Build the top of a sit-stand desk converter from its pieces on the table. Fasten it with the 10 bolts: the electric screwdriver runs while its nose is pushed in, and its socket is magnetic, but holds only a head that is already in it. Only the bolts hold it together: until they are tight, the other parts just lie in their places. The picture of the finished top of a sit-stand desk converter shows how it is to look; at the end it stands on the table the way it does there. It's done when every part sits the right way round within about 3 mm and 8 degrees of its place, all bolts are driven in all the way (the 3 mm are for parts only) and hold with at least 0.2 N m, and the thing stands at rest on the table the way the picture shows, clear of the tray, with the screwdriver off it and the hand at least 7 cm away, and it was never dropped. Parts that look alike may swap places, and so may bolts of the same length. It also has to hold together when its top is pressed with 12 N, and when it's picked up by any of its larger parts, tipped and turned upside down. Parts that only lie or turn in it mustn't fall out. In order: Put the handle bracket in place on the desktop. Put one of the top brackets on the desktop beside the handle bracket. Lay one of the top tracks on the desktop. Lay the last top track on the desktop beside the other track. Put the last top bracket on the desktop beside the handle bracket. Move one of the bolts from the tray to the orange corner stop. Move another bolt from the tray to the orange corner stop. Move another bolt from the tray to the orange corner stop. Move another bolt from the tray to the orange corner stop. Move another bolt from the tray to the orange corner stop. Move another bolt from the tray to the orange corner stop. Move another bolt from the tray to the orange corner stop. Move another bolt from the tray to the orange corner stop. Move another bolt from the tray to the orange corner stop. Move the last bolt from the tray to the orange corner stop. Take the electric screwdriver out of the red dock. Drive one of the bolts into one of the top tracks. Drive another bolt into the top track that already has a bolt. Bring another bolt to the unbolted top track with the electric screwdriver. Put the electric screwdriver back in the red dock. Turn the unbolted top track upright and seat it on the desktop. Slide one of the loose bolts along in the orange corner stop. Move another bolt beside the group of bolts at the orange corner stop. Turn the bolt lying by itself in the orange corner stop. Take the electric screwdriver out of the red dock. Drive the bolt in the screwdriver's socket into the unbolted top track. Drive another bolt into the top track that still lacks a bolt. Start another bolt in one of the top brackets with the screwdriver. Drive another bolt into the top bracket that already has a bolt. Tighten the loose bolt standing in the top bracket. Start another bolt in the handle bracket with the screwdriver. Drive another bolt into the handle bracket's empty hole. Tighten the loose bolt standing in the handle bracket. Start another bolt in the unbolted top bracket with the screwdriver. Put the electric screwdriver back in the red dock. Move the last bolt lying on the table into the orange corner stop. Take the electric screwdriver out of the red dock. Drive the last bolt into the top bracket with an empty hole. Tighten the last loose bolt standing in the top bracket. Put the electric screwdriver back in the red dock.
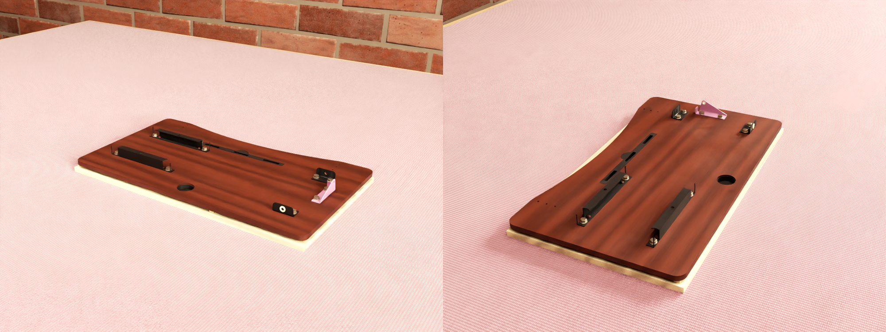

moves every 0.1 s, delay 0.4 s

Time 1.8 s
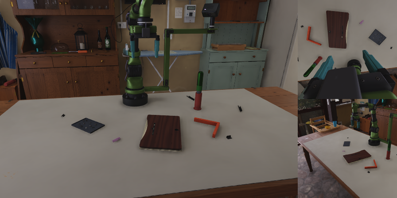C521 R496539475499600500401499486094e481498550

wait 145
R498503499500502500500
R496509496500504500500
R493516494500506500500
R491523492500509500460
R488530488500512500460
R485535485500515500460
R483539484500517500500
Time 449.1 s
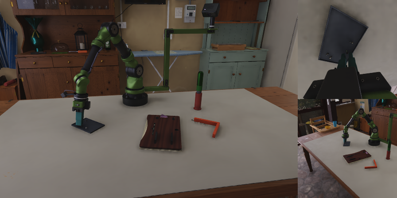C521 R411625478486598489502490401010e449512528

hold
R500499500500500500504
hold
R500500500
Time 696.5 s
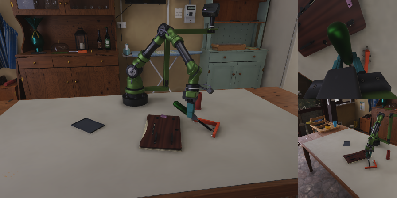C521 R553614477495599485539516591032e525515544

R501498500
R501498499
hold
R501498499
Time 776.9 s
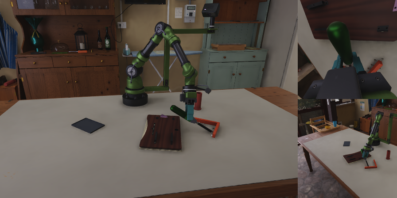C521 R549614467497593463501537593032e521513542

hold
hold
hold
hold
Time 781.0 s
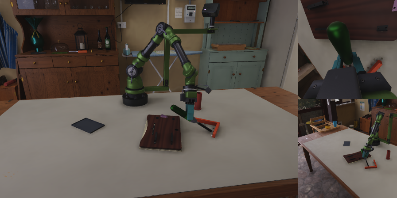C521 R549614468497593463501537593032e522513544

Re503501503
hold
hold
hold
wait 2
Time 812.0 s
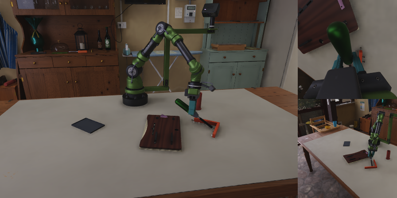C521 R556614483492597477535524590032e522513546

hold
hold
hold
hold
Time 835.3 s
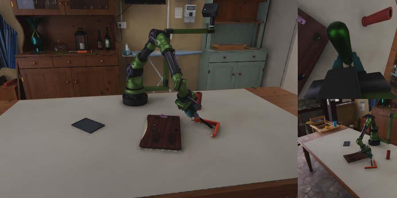C521 R557614485539581543565442549032e512521519

R498499499494495503500
R500500499496497502500
R501502499
R501501499
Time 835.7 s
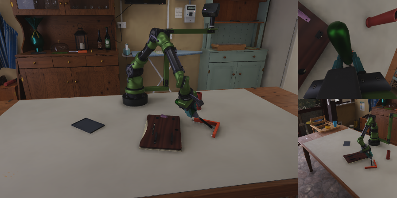C521 R557614485533586538564450558032e513519521

hold
hold
hold
hold
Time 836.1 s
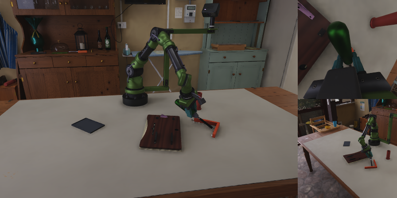C521 R556614484529589535563455563032e514519523

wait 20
R500498500499499501500
R499497500498498502500
R499498500495497503500
R499499500493495504500
R499499500493495505500
R499499499494496503500
R500501499496498501500
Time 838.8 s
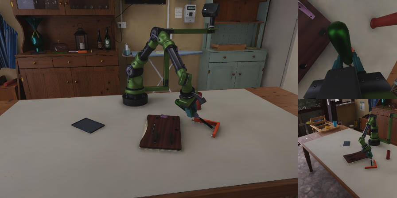C521 R556614484528590534563456564032e514518523

R501502499
hold
hold
R499500500501500501500
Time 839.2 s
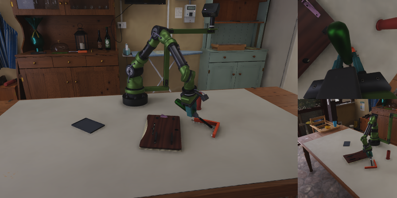C521 R556614484520594526560467572032e515517527

hold
hold
hold
hold
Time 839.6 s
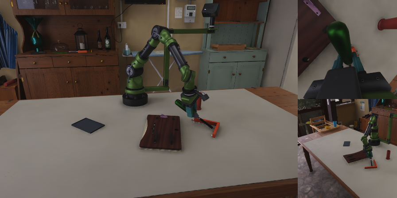C521 R556614484520595525560468573032e516517528

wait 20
R500499500
R500498500499500502500
R500497500497498502500
R499498500495496503500
R499499500493495504500
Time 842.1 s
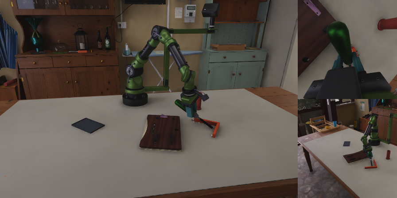C521 R556614484520595525560468573032e515517527

R499499500493496504500
R500499500494496503500
R500500499
R501501499499500501500
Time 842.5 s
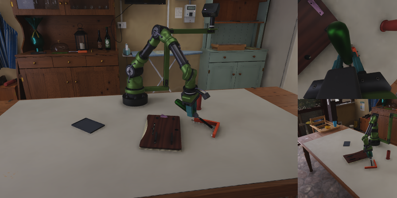C521 R556614484516597520558474577032e516516529

hold
hold
hold
hold
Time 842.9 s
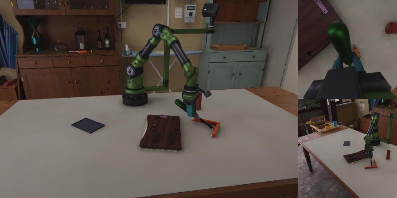C521 R556614484511598514556482581032e517515532

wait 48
R500499501501500500500
R500498501503501499500
R499497501506504498500
R499498500510506495500
R500498500511507494500
R500498501510507495500
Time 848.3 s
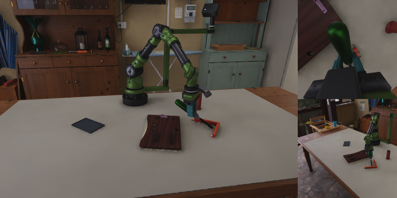C521 R556614484512598514556481581032e517515532

R501500501507505496500
R501501499
R501501499501500499500
R500500500501500500500
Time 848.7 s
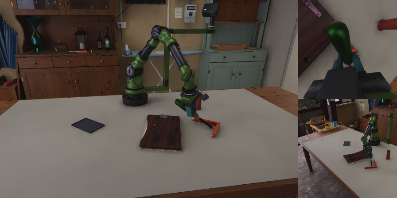C521 R556614484521594526561467572032e516516528

hold
hold
R500500500
hold
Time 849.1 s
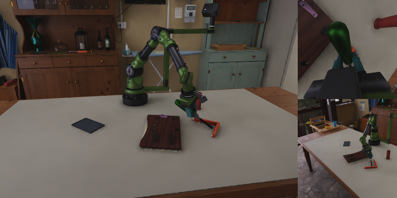C521 R556614484525592530562461568032e515518525

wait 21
R501500500
R502500499
R502500499
R502500499
R502500499
R502500499
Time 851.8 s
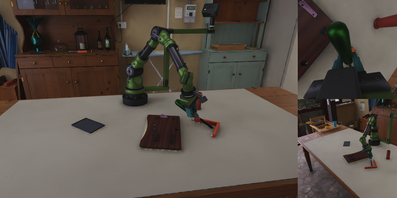C521 R557614484525592530562461568032e515518525

R502499499
hold
R500499500
R500498499
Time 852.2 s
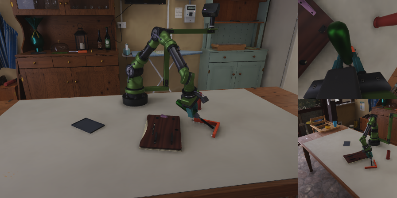C521 R558614484525592530562461568032e515518525

R500498500
R500498500
hold
R500498499
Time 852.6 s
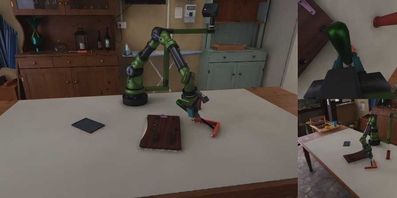C521 R558614483525592530562461568032e515518525

hold
R499500500
R498500502
R496500503
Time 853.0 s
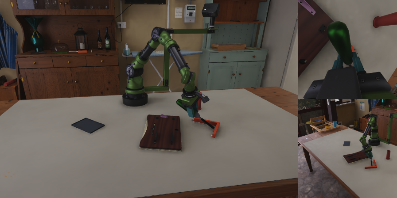C521 R558614483524592530562461568032e516518525

R496500502
R496499501
hold
hold
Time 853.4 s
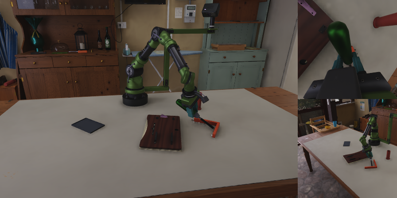C521 R557614484524592530562461568032e515518525

hold
hold
Re504501503
hold
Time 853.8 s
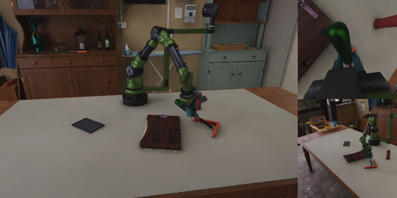C521 R556614484524592530562461568032e515517525

hold
hold
hold
hold
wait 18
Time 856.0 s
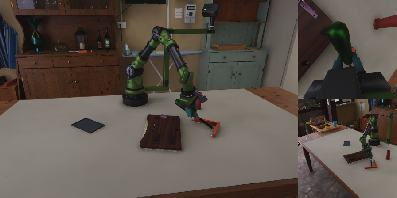C521 R556614484524592530562461568032e516518526

hold
hold
hold
hold
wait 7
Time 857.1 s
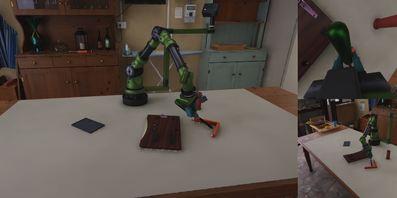C521 R556614484524592530562461568032e516518526

hold
hold
hold
hold
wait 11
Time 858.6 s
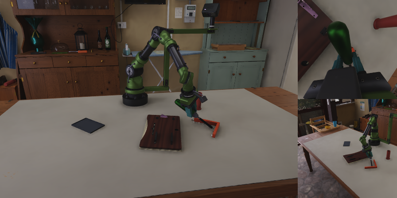C521 R556614484524592530562461568032e516518526

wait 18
R499497501
R498493501
R496488500500501501500
R494483498501504503500
R491481495502507505500
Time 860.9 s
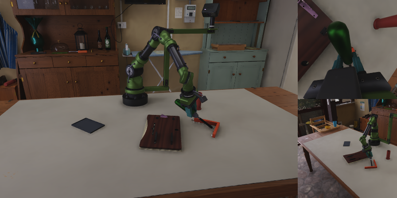C521 R556614484524592530562461568032e516518526

R487480493503510507500
R484481491505513508500
R483483489506514509500
R483485489506515509500
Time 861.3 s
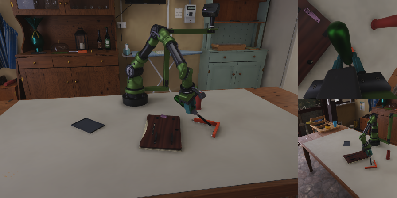C521 R554608484523593530566462565032e514516528

R484485489507515509500
R483486489508515508500
R483487490508515507500
R483489490508515506500
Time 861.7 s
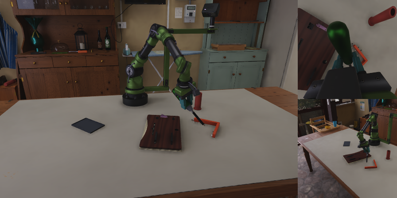C521 R547600480518593533582468548032e513515528

R484490490509515506500
R485490490509515506500
R485490491509515505500
R485491491510515504500
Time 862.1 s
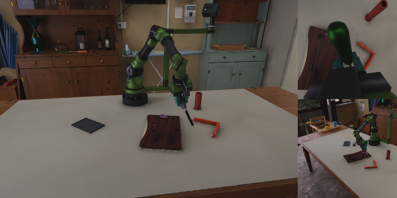C521 R539595476515590540594474523032e512517524

R485492491510515503500
R486493490510515502500
R486494490510515502500
R486495490510515501500
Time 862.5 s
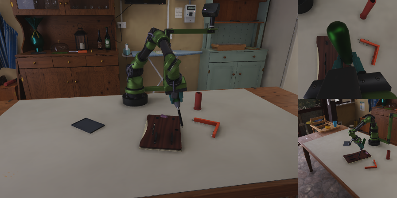C521 R532591472519585548598480497032e510520518

R487495491510515500500
R487496491510515500500
R488497491510516500500
R489498491510516499500
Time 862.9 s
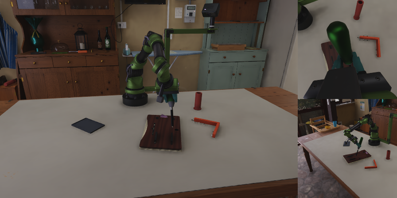C521 R526588467528578556595486472032e506524512

R489498490510515498500
R489499490510515497500
R488501490509515497500
R488502490508514497500
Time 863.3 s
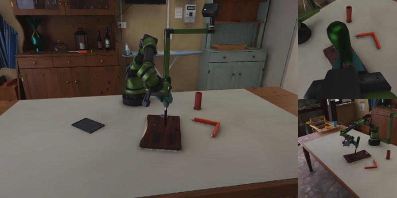C521 R520587464542569558585492448032e500527506

R490503491507512497500
R493503493505509497500
R495504496503506498500
R498504498502504499500
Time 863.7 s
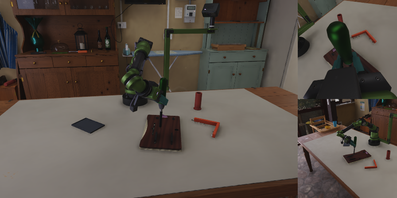C521 R515587459558559556571497429032e494531501

R499502499
hold
hold
hold
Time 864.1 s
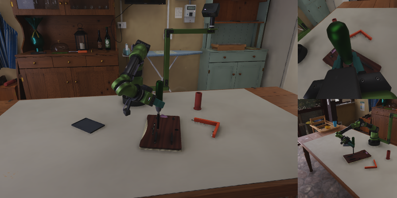C521 R512589457567553552561500421032e491534499

hold
hold
hold
hold
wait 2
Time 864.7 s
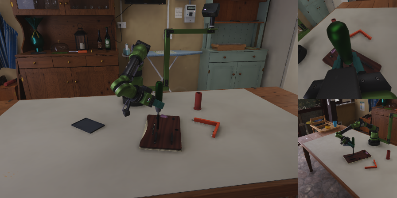C521 R512589457568553551560500420032e491534499

hold
hold
hold
hold
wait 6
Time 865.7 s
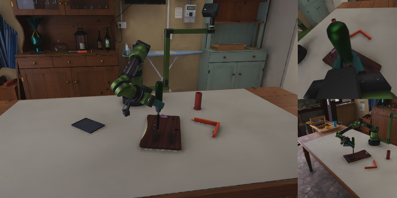C521 R512589457568553551560500420032e491534499

R499501499
R498504498
R497505498
R498505499
R499504499
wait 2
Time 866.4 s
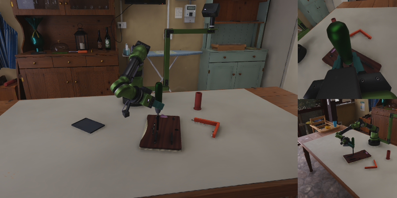C521 R512590456568553551561500420032e491535498

hold
hold
hold
hold
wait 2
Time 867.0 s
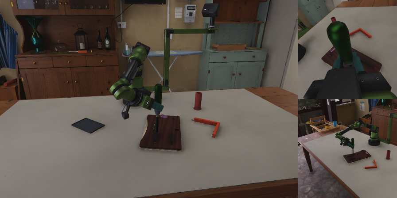C521 R511592456568553551561500420032e491536497

hold
R500501501
R499502501
R499502500
R499503500
R499503500500500500500
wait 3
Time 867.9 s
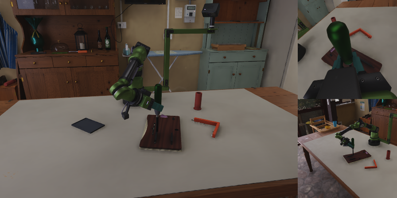C521 R511592456568552551560500420032e491536497

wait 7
R499500500
R499498500
R499498500
hold
hold
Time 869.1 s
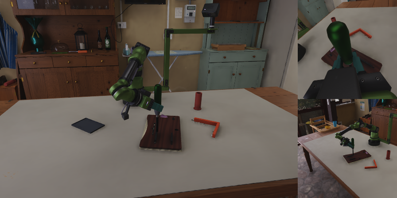C521 R511592456568552551560500420032e491536497

hold
hold
hold
hold
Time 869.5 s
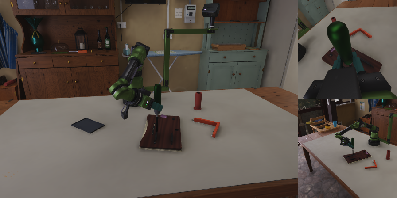C521 R511592456568552551560500420032e490536497

hold
hold
R500500500
R500502500
R500503500
R500502500
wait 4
